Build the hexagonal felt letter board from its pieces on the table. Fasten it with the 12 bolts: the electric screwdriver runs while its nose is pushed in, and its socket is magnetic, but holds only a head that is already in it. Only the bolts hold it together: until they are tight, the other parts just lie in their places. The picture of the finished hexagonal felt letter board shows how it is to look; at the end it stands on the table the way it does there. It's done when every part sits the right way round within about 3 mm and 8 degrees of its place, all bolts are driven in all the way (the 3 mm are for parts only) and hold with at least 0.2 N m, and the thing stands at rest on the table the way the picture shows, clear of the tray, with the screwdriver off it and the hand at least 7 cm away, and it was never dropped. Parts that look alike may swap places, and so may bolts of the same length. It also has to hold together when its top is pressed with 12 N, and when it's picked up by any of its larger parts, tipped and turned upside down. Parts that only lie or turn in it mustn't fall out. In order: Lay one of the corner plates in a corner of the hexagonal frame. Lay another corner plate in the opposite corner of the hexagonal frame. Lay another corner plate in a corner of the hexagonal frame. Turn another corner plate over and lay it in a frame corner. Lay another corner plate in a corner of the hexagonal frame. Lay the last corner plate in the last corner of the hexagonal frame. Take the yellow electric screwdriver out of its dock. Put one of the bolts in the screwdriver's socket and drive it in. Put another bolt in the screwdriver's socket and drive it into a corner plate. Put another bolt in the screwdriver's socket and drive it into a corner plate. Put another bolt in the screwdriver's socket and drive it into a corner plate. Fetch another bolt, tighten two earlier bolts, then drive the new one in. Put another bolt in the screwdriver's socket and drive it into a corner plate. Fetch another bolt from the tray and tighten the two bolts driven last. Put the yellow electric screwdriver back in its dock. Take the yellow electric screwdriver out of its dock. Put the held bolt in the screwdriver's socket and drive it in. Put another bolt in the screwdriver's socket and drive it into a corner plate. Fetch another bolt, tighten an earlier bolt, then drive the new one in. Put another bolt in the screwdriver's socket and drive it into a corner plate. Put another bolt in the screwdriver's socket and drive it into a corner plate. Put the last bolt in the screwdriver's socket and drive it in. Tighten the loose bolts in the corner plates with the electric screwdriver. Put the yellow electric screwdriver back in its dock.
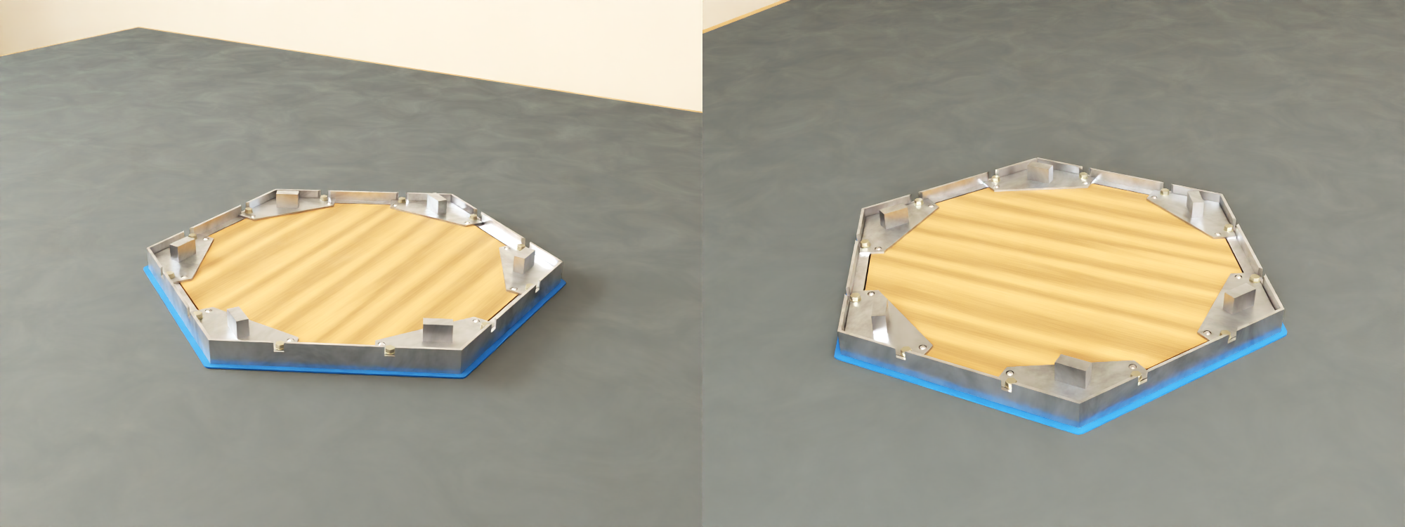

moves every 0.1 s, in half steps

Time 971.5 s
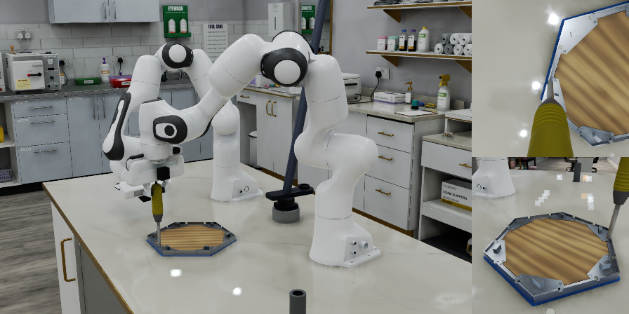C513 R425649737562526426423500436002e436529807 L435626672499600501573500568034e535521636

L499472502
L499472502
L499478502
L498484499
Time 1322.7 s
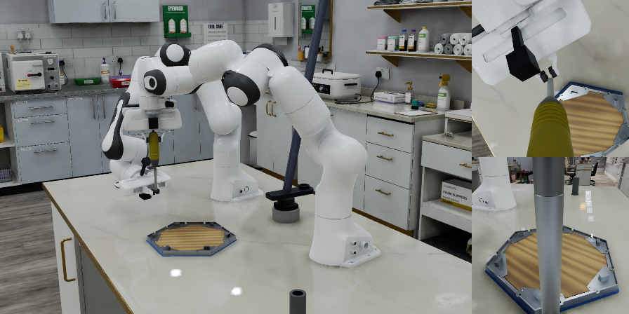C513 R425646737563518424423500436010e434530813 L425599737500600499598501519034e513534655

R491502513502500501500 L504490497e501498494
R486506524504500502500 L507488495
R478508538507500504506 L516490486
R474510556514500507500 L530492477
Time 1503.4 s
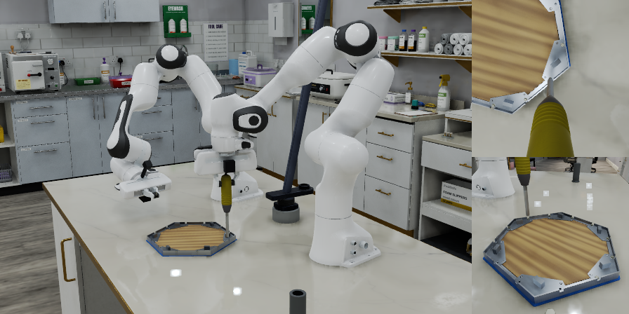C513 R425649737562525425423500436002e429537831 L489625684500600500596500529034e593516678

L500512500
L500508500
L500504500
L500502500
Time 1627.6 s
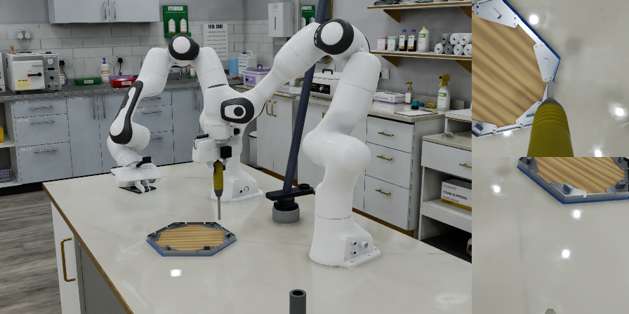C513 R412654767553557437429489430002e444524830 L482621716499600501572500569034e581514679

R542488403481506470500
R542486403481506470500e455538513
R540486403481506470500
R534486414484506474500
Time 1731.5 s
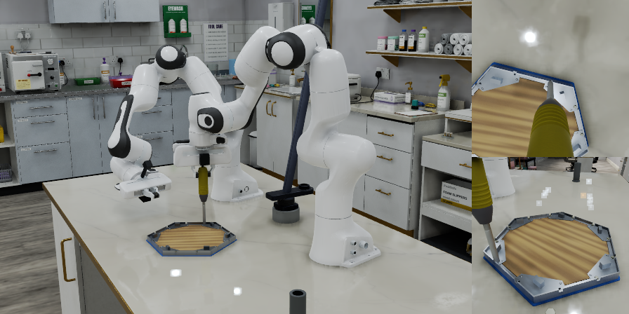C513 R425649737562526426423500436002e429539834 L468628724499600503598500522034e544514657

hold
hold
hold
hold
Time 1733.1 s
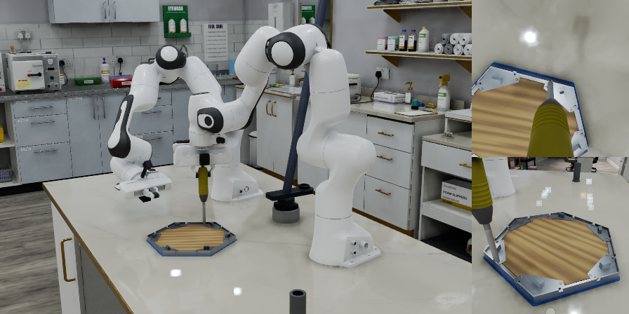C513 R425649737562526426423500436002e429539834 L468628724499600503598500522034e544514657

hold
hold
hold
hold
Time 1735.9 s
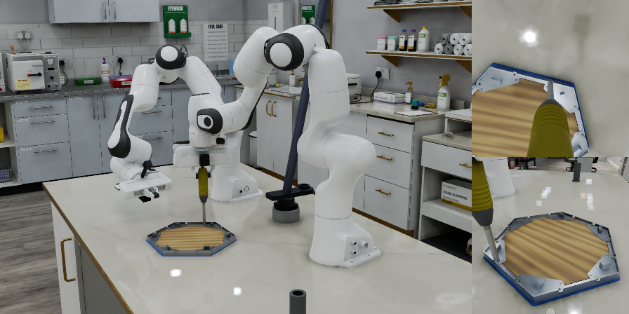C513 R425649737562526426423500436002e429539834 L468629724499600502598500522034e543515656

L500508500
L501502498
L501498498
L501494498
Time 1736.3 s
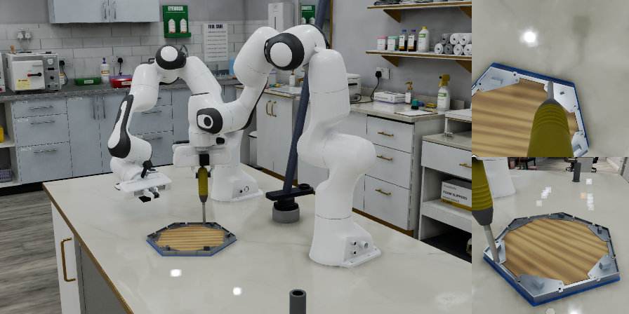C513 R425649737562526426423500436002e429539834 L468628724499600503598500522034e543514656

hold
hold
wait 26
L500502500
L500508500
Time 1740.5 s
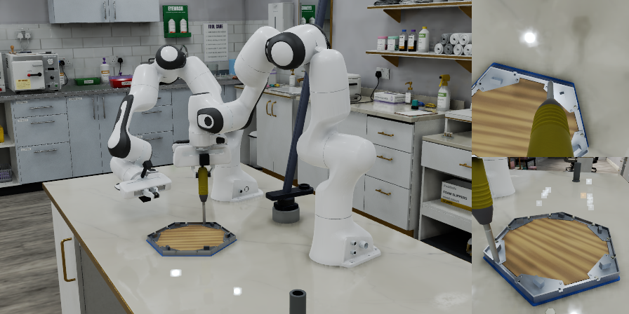C513 R425649737562526426423500436002e429539834 L468628724499600503598500522034e544514657

hold
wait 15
L500504500
L500512500
hold
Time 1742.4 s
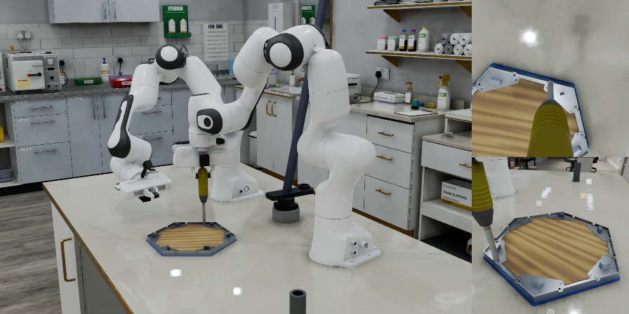C513 R425649737562526426423500436002e429539834 L468629724499600503597500522034e543515656

L501500498
L501496498
L500496500
hold
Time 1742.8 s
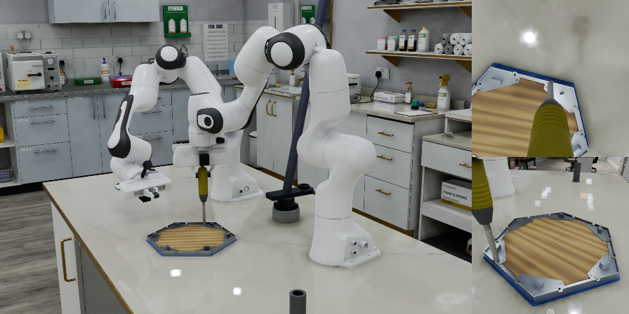C513 R425649737562526426423500436002e429539834 L468628724499600503598500522034e543514656

hold
hold
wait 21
L501506498
L501512498
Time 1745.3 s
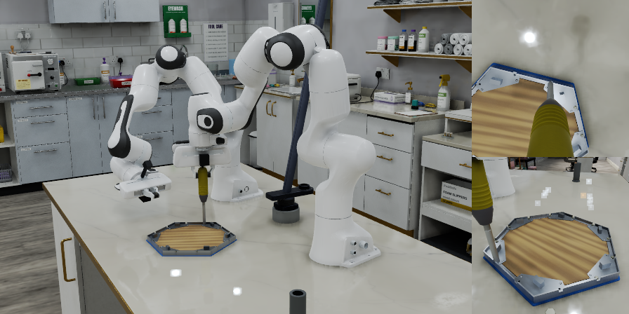C513 R425649737562526426423500436002e429539834 L468629724499600503598500522034e543514656

L501506498
L500496500
L502496501
hold
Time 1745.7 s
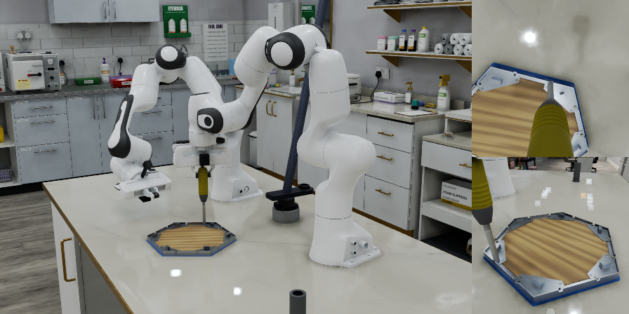C513 R425649737562526426423500436002e429539834 L468628724499600503598500522034e544514657

hold
L500500500
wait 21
L500502500
L498510499
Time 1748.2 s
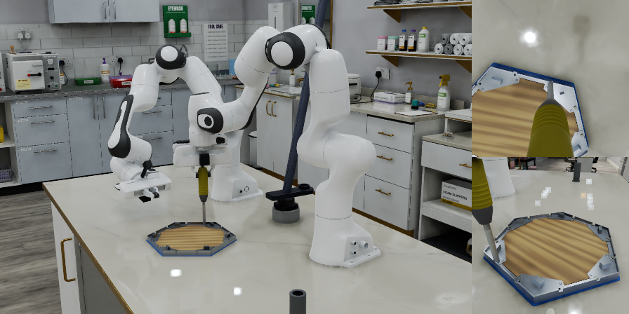C513 R425649737562526426423500436002e429539834 L468628724499600503598500522034e544514657

L498512499
L501502498
L503496499
L503496499
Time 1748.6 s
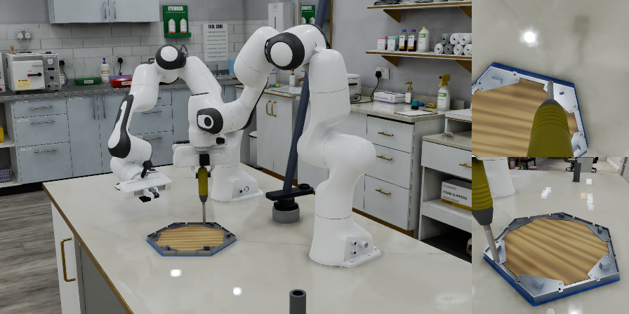C513 R425649737562526426423500436002e429539834 L468629724499600503597500523034e544514657

hold
L500498500
hold
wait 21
L500502500
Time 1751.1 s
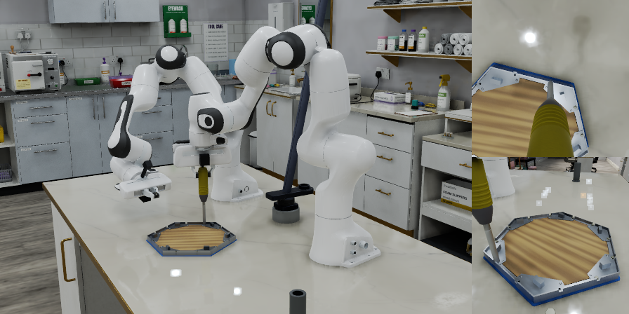C513 R425649737562526426423500436002e429539834 L468628724499600503598500522034e544514657

L500510500
hold
L500502500
L500496500
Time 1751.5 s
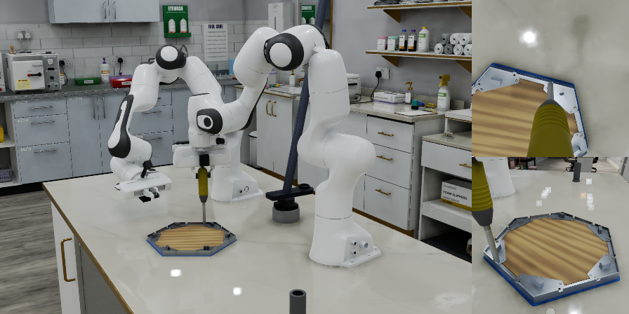C513 R425649737562526426423500436002e429539834 L468629724500600504597499523034e543515656

L503500499
L501500498
L501500498
hold
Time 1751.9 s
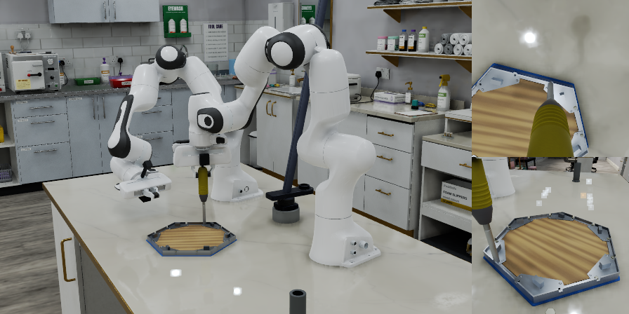C513 R425649737562526426423500436002e429539834 L468628724499600503598500522034e544514657

hold
hold
hold
hold
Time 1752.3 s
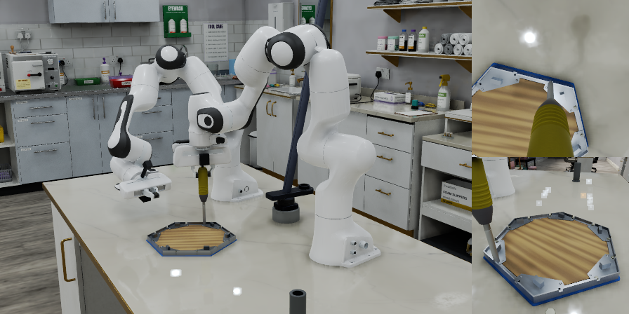C513 R425649737562526426423500436002e429539834 L468628724499600503598500522034e544514657

L500502500
hold
hold
L501500498
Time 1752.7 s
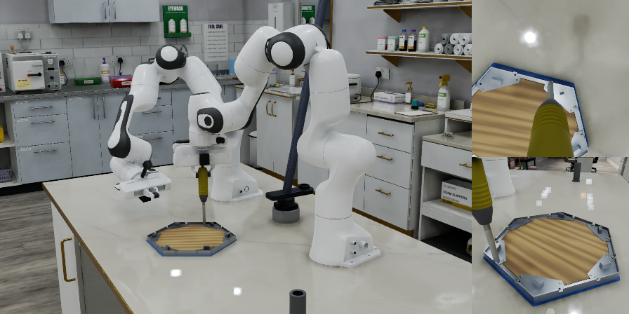C513 R425649737562526426423500436002e429539834 L468628724499600503598500522034e544514657

hold
hold
L500504500
L500502500
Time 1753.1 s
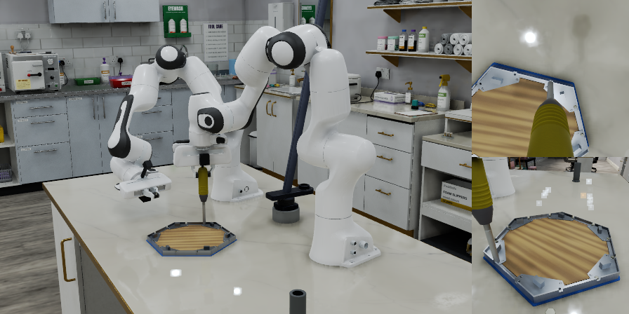C513 R425649737562526426423500436002e429539834 L468628724499600503598500522034e544514657

hold
hold
hold
hold
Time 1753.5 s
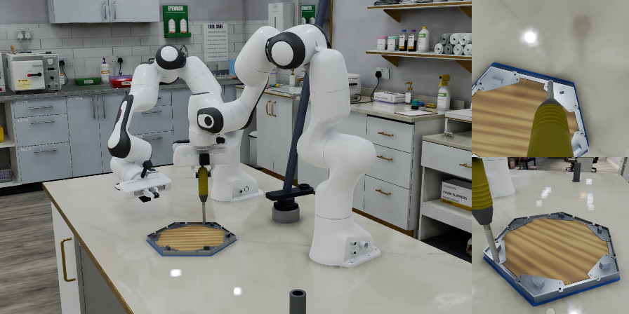C513 R425649737562526426423500436002e429539834 L468628724499600503598500522034e544514657

hold
hold
hold
L500502500
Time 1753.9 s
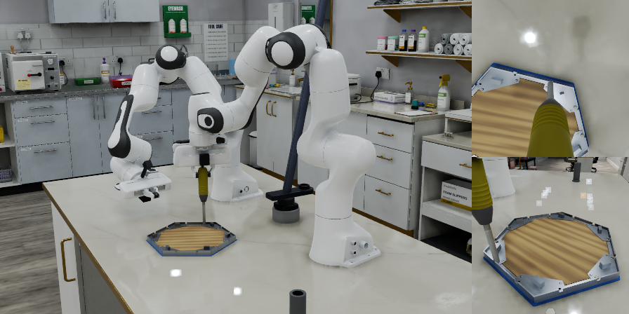C513 R425649737562526426423500436002e429539834 L468628724499600503598500522034e544514657

hold
hold
L500504500
L500508500
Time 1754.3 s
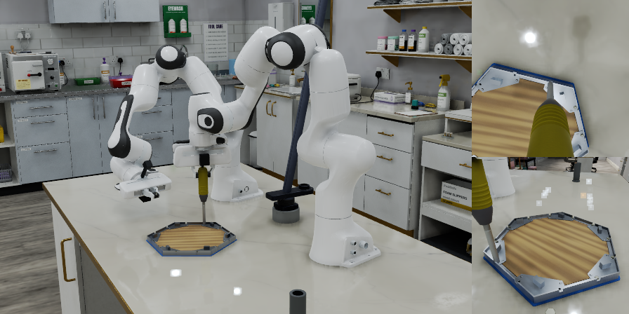C513 R425649737562526426423500436002e429539834 L468628724499600503598500522033e543514657

L503512499
L501504498
L501498498
L502498501
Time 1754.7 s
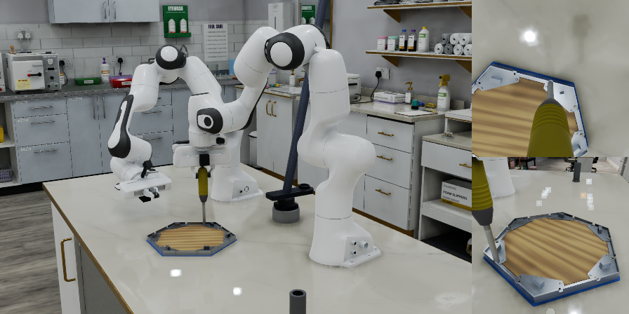C513 R425649737562526426423500436002e429539834 L468629724499600503597500523033e543514657

L502496501
hold
hold
hold
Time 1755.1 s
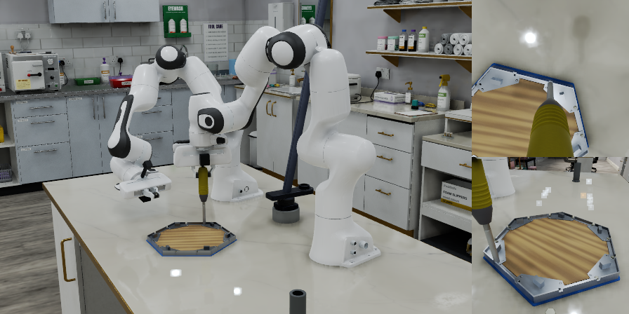C513 R425649737562526426423500436002e429539834 L468628724499600503598500522034e544514657

hold
hold
hold
hold
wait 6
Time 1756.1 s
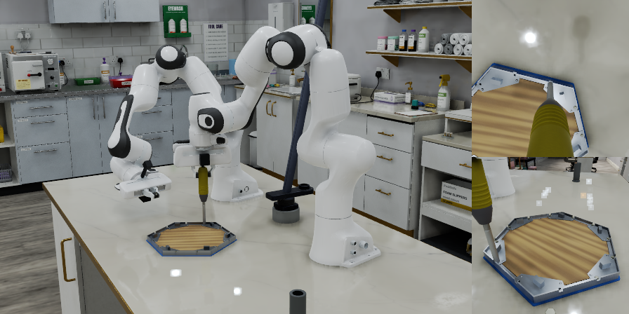C513 R425649737562526426423500436002e429539834 L468628724499600503598500522034e544514657

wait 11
L500500500
L501504498
L501508498
L501512498
hold
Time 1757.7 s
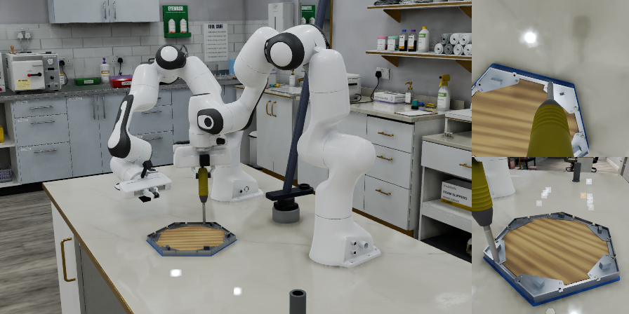C513 R425649737562526426423500436002e429539834 L468629724499600503597500522034e543515657

L501504498
L502498501
L501496498
L501496498
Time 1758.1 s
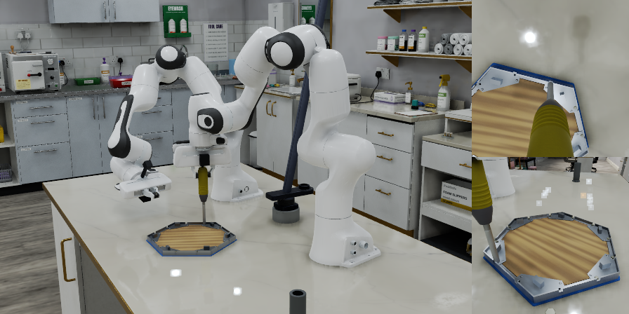C513 R425649737562526426423500436002e429539834 L468629724499600503598500522034e544514657

hold
hold
hold
hold
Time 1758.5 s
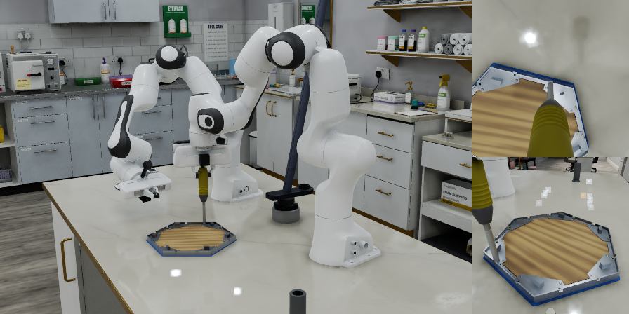C513 R425649737562526426423500436002e429539834 L468629724499600503598500522034e544514657

hold
hold
hold
hold
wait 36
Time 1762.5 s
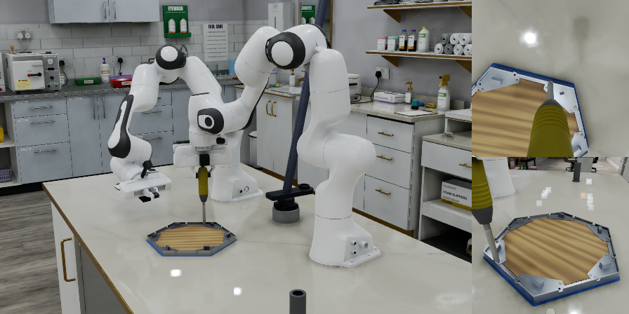C513 R425649737562526426423500436002e429539834 L468629724499600503598500522034e544514657

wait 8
L500498500
L500496500
L499492502
L499482502
L499476502
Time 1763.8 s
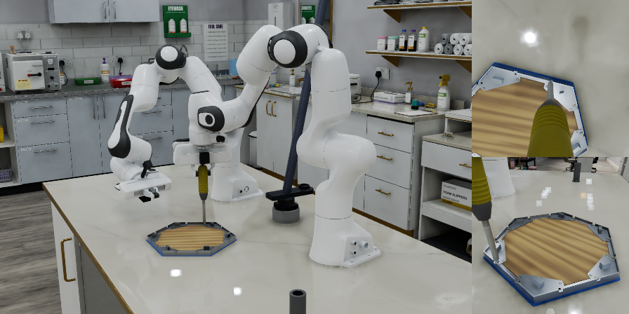C513 R425649737562526426423500436002e429539834 L468626724499600503598500522034e546514658

L500476504e524494514
L498476504
L499480502498500499500e507498499
L501488503
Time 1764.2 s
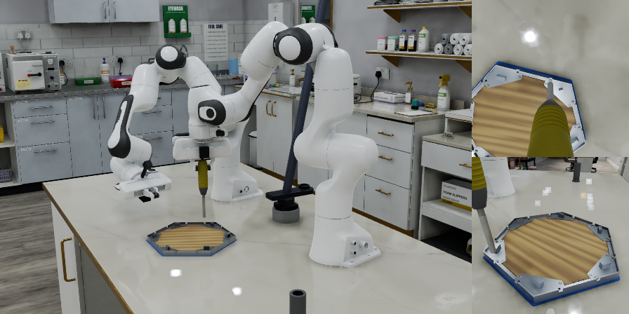C513 R425649737562526426423500436002e429539834 L468622725499600502598500522034e550513660

L499492502
hold
hold
hold
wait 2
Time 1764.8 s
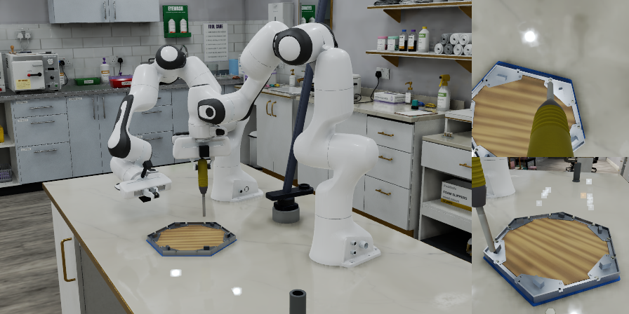C513 R425649737562526426423500436002e429539834 L468621725499600502598500522034e549513659

L500500500502500501500
hold
L500498500
hold
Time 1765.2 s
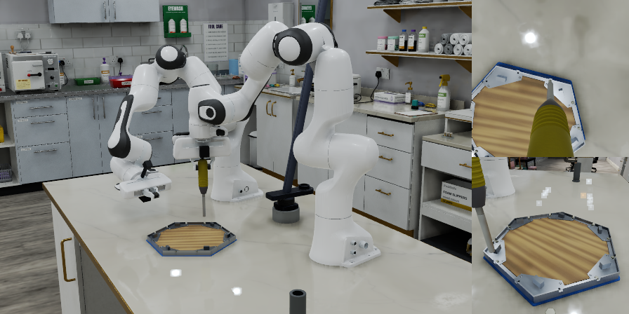C513 R425649737562526426423500436002e429539834 L468622725499600503598500522034e549513658

hold
hold
hold
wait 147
L507500495
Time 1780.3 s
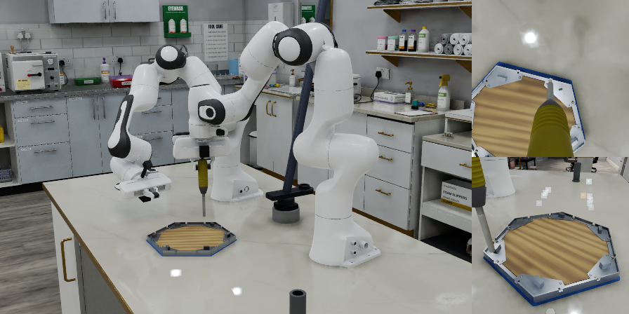C513 R425649737562526426423500436002e429539834 L468622725499600503598500522034e549513658

L517500488e502498474
L530498479
L542496474501502498500
L547496470501504498500
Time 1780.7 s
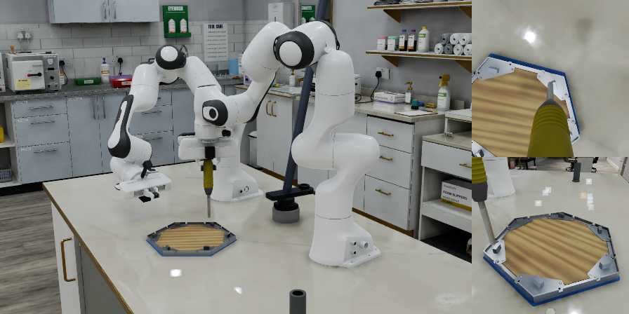C513 R425649737562526426423500436002e429539834 L473622722498600503598501522034e549513646

L547498472
L536498478
L521498486
L510498494500502500500
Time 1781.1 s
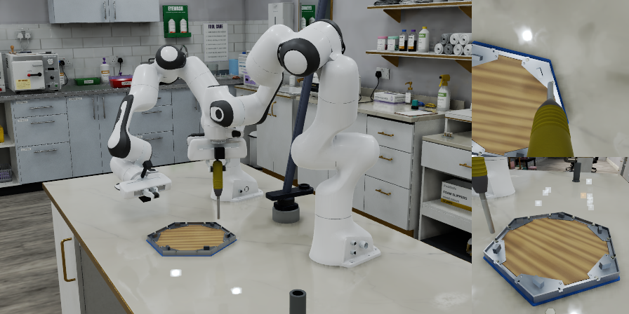C513 R425649737562526426423500436002e429539834 L482621716499600503598501520034e551515635

hold
hold
hold
hold
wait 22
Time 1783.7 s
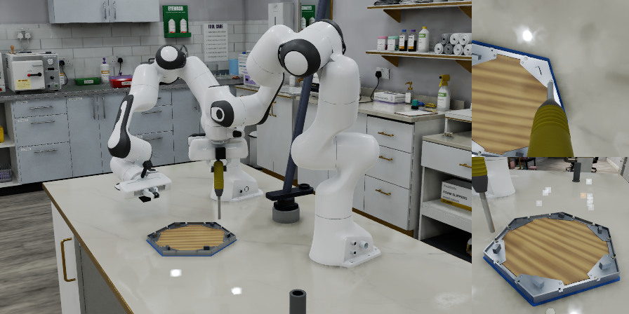C513 R425649737562526426423500436002e429539834 L482621716498600503598501520034e551515634

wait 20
L501502498
L503508495
L503514495
L501516498
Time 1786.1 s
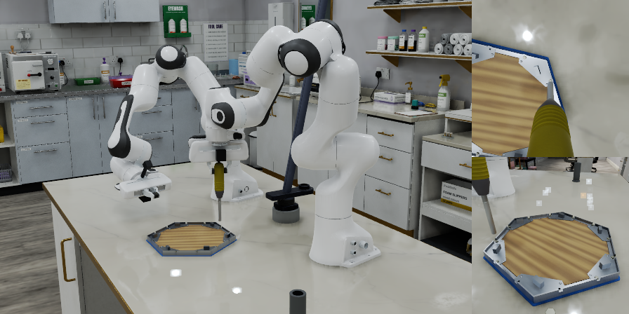C513 R425649737562526426423500436002e429539834 L483623715498600503598501520034e551515635

L501516498
L499512497
L500510500
L502508501
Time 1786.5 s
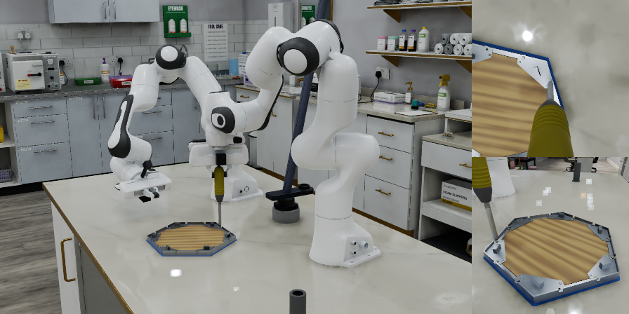C513 R425649737562526426423500436002e429539834 L483626715499600503598501519034e550514637

L500506500
hold
L500500500
L500502500
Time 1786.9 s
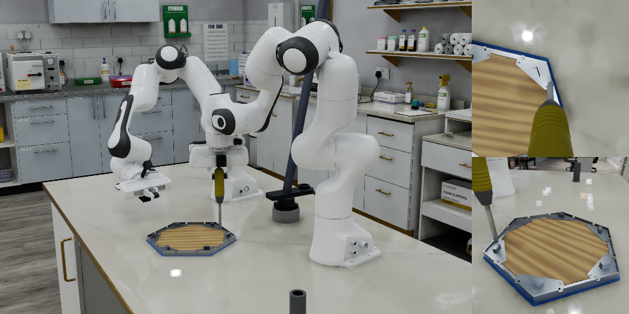C513 R425649737562526426423500436002e429539834 L483627715499600504598501519034e550514638

hold
L500500500
L500500500
L500502500
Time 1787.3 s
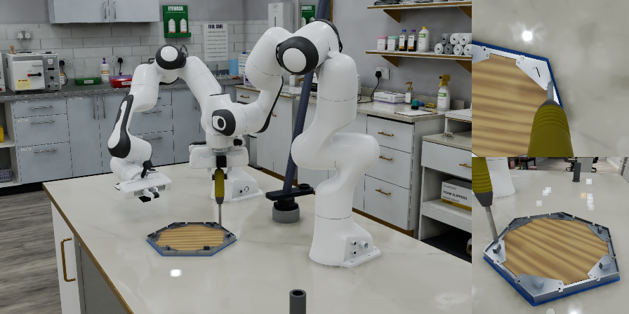C513 R425649737562526426423500436002e429539834 L483628715498600503598501519034e550514639

hold
hold
L500498500501500498500
Le504498506
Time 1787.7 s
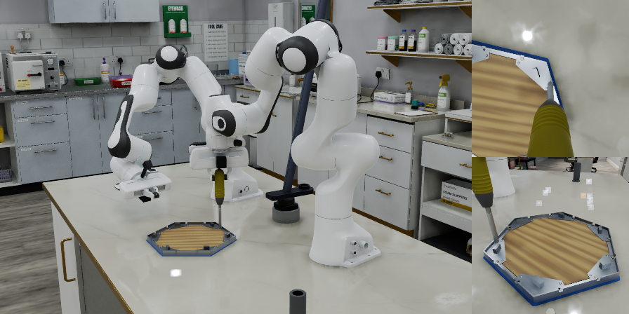C513 R425649737562526426423500436002e429539834 L483629715499600503598501519034e550514639

hold
hold
hold
hold
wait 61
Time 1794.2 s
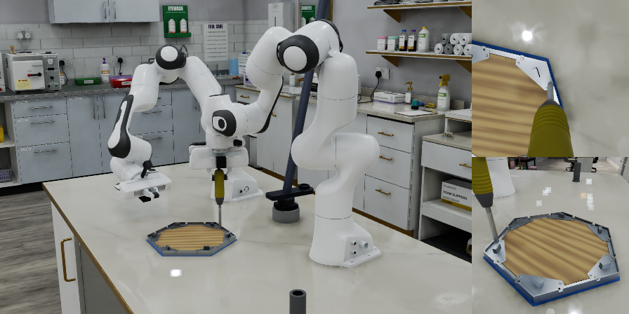C513 R425649737562526426423500436002e429539834 L483629715499600503598501519034e550513640

hold
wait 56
L500502500
L500506500
L502512501
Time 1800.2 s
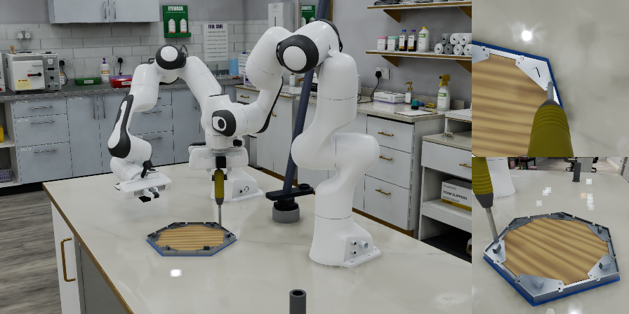C513 R425649737562526426423500436002e429539834 L483629715499600503598500519034e550513641

hold
L503500499
L501494498
hold
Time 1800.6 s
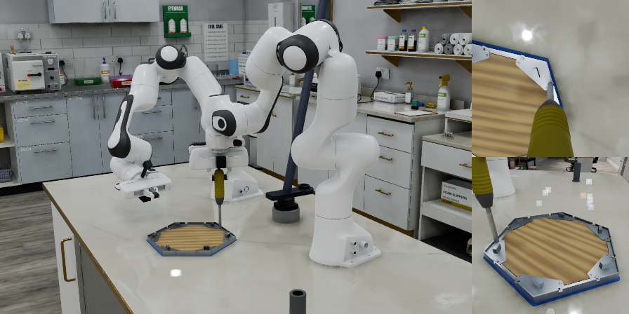C513 R425649737562526426423500436002e429539834 L483629715499600503598501520034e550514640

L502500501
hold
hold
L500500500
